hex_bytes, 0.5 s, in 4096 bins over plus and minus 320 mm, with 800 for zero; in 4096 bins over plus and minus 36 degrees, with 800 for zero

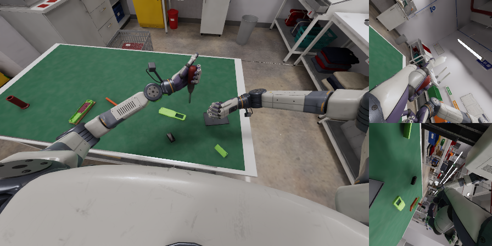R 119 500 378, -79 33 52, -54 3 -84, 0, tips 18 41 106, 19 54 108, 7 45 62, -10 43 56, -22 42 51. L 84 325 415, 96 -19 -21, -23 -5 -97, 0, tips 65 -96 79, 21 -40 82, 5 -35 75, -11 -29 65, -29 -44 75. Base. Head 9 60. Camera 659, 0 87 50, 100 0 0

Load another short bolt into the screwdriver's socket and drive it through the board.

7D383E7B95736A0736FFF8008008068008008008008008008008008008008008007E58F59285878428A0FFF800800800800800800800800800800800800807807801800800800800800
